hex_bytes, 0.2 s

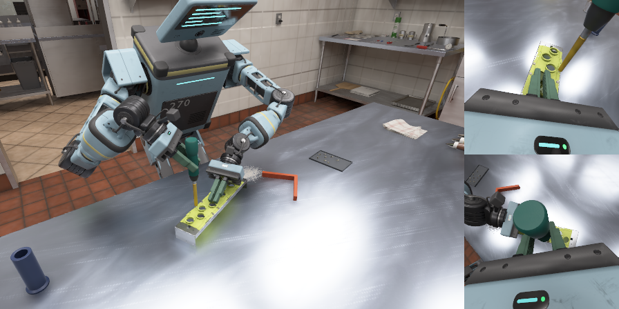R -105 403 656, 71 70 -4, -6 0 -100, 29. L -56 538 672, -35 45 -82, -92 0 40, 7. Base. Camera 601, 0 49 87, 100 0 0

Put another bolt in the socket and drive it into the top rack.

7F0811802800800800FFF800800800800800800EC1800800800
